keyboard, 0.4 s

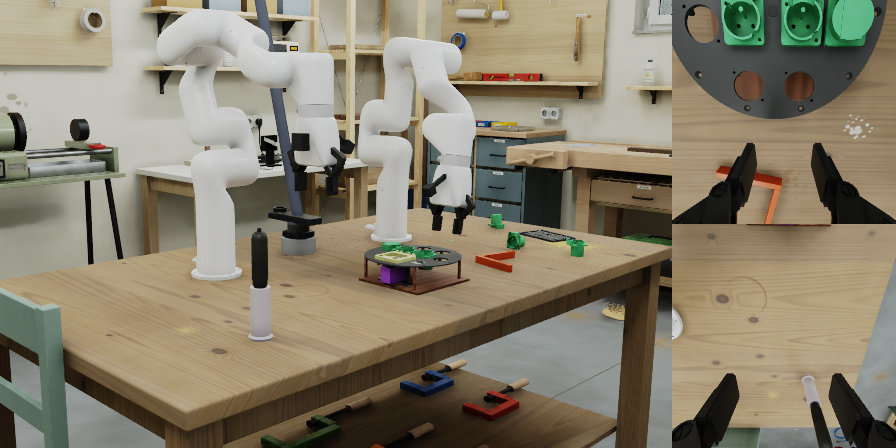R -42 237 1710, 0 100 0, 70 0 -71, 89. L 288 377 2039, -11 99 -11, -70 0 71, 58. Camera 498, 0 18 98, 100 0 0

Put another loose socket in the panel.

L> d52 f7 w58 k2 j3
